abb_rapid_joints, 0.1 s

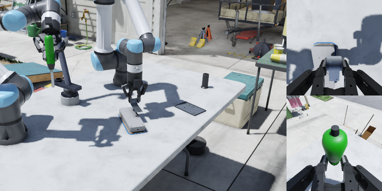R joints 32 -43 126 98 141 70, 284 -340 402, 56 -57 -60, -71 -70 1, 31. L joints 30 6 125 130 90 -8, 377 86 93, 0 0 -100, 61 79 0, 34. Camera 1243 -1134 758, -51 76 -40, 83 56 2
T_ROB_R: MoveAbsJ [32.4,-43.4,126.4,98.0,140.9,70.1], vmax, fine, tool0;
T_ROB_R: g_MoveTo 31.4;
T_ROB_L: MoveAbsJ [29.6,5.5,124.7,130.5,90.1,-8.3], vmax, fine, tool0;
T_ROB_L: g_MoveTo 33.7;

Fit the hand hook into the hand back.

T_ROB_R: MoveAbsJ [32.5,-43.4,126.3,98.0,141.0,70.1], vmax, fine, tool0;
T_ROB_R: g_MoveTo 21.7;
T_ROB_L: MoveAbsJ [31.9,6.4,124.7,131.4,90.0,-6.0], vmax, fine, tool0;
T_ROB_L: g_MoveTo 24.2;
